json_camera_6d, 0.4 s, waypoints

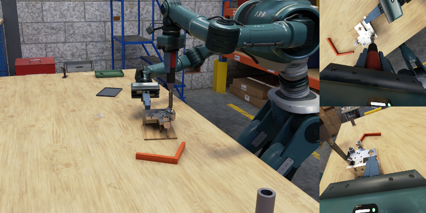R -46 -4 1376, 12 64 -76, -99 3 -14, 0. L 40 -138 1315, -1 95 31, 62 -24 75, 31. Base. Camera 1267, 1 -95 -31
{"right": {"position": [-0.046, -0.004, 1.376], "rotation": [0.065, -0.771, -0.633, -0.990, 0.029, -0.137], "gripper": 0.000}, "left": {"position": [0.040, -0.138, 1.315], "rotation": [-0.784, -0.195, 0.590, 0.621, -0.237, 0.747], "gripper": 0.031}, "base": [0.000, 0.000, 0.000]}

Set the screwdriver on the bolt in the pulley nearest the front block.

{"right": {"position": [-0.046, 0.000, 1.378], "rotation": [0.063, -0.765, -0.640, -0.990, 0.032, -0.136], "gripper": 0.000}, "left": {"position": [0.039, -0.138, 1.315], "rotation": [-0.784, -0.194, 0.590, 0.621, -0.237, 0.747], "gripper": 0.000}, "base": [0.000, 0.000, 0.000]}
